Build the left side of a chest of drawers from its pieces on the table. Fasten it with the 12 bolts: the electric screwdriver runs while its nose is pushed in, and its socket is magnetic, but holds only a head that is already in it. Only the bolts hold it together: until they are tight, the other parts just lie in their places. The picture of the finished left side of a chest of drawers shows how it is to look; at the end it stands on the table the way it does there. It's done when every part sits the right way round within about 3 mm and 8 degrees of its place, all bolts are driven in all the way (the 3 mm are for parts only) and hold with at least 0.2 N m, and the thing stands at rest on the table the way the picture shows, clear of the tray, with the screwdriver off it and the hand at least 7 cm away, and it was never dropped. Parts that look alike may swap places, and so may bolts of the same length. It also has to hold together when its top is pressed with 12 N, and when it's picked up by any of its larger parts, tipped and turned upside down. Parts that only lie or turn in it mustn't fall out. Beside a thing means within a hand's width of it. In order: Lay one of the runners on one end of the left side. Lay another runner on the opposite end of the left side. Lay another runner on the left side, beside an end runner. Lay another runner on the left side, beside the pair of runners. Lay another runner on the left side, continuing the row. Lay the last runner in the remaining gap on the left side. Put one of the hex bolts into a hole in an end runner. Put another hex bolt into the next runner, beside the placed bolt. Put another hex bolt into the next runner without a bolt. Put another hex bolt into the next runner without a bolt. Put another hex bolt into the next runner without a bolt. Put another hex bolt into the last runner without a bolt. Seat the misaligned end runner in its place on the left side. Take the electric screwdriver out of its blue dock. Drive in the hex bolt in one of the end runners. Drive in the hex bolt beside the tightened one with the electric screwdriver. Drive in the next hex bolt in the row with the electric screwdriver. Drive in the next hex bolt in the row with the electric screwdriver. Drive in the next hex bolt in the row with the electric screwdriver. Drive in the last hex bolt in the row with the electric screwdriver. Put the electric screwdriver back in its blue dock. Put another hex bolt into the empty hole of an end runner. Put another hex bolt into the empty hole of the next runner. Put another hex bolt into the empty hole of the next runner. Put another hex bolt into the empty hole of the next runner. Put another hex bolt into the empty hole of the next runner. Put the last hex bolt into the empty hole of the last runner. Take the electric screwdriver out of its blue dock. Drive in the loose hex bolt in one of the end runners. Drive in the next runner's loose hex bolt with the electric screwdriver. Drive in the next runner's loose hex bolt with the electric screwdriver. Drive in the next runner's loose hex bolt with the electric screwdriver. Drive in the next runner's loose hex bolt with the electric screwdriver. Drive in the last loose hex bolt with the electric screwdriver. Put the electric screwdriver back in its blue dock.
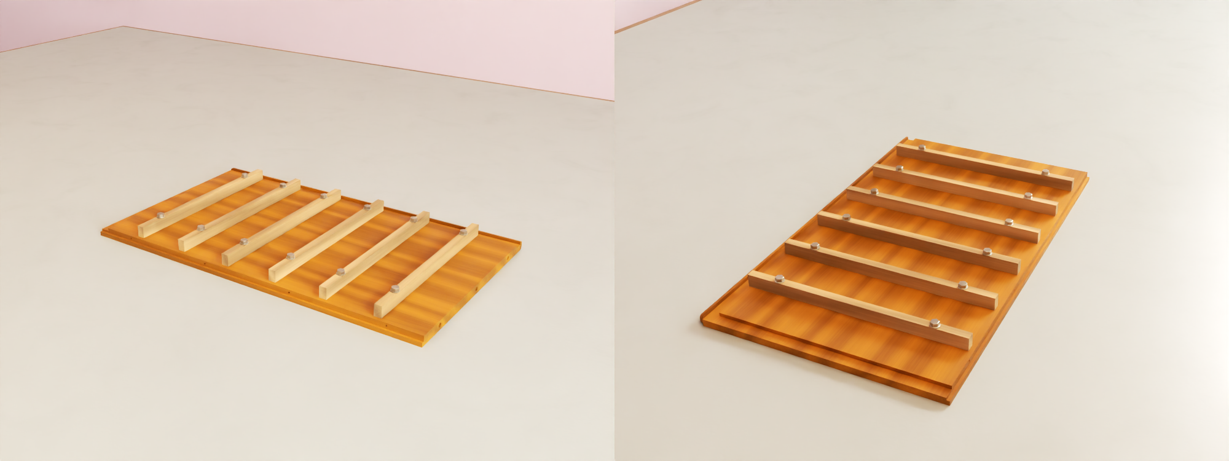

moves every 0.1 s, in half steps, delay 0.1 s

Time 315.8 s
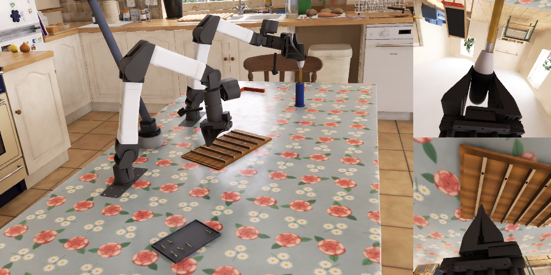C523 R488649584510599496529500596000 L599600708585516449552499585036

R515500511494456490500 L478370449509518479500
R515500511494456490500 L466404419508526482500
R516502513492458490500 L454442394505532485500
R518502514492458490500 L444464380505536485500
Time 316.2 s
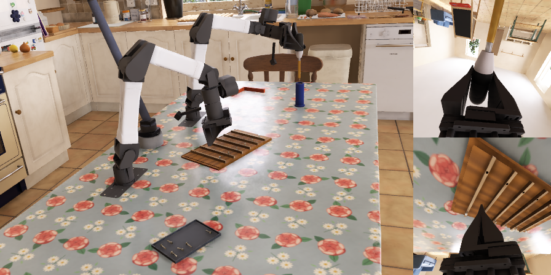C523 R490649586517598496503504600000 L595592697578516440561498579036

R518502514492456490500 L434478376503540486500
R520502513492456490500 L428482382503540486500
R520500513489458489500 L425486392503538486500
R521500515489458489500 L419488399503538486500
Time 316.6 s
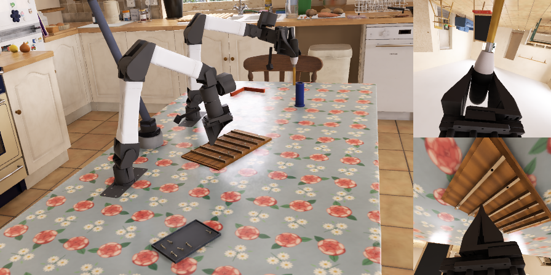C523 R492649587524597495476511597000 L583596676564517425577498564036

R522498517489458489500 L414488403501538487500
R523496519489458489500 L413486405499540487500
R523494519489458489500 L415486404499540487500
R523494519489460489500 L426490400499542486500
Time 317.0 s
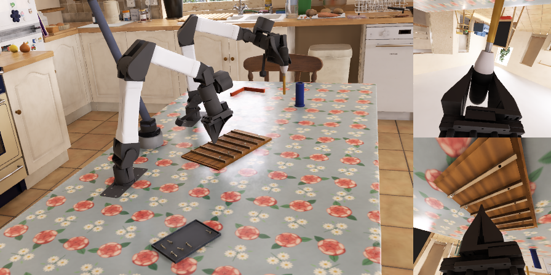C523 R495648590530595495453520586000 L568600660546518413588499547036

R523494521489460489500 L439498395497544486500
R524492523489460489500 L445504388496546489500
R525492526487460490500 L444500385495546487500
R532494532487460488500 L441500383493546488500
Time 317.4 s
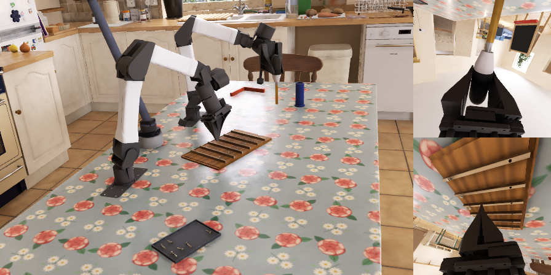C523 R498647593537593496435529570000 L558604641523518404597499524036

R542496541487458488500 L436502386493548488500
R552498550487458488500 L430502388492548490500
R559500556484460487500 L426500394492546490500
R562502559484460487500 L428498406491542488500
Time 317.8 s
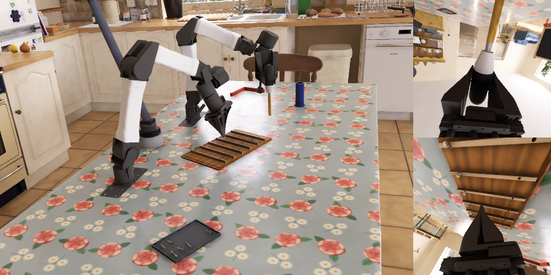C523 R505647601544590498422539549000 L546609622498517401600500498036

R564502563484458487500 L435498422491536488500
R562502564484460487500 L452500444492526490500
R558504565484460487500 L473498465
R554508567484460487500 L487496479
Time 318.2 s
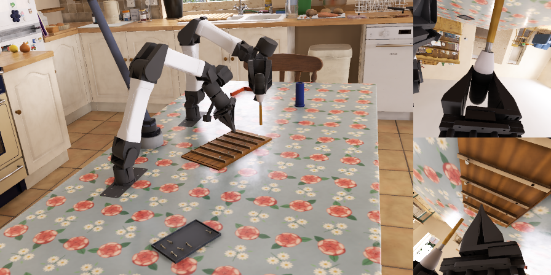C523 R516647611550586500416549524000 L537613611484517403599500484036

R552510566482460488500 L495492487
R545514564482464488500 L497488488
R537518561485470489500 L499486487493504492500
R523528547488478492500 L500486489
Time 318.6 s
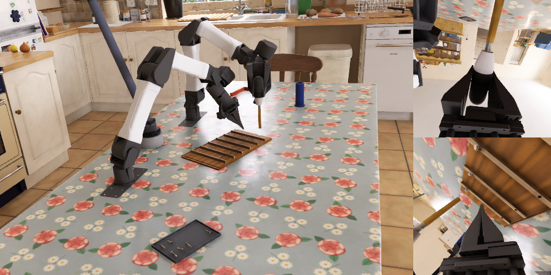C523 R523649622555583503417556499000 L536614610483516403599500483036

R509538529
R499540513496496500500 L501484491
R494536507
R487538501495498504500
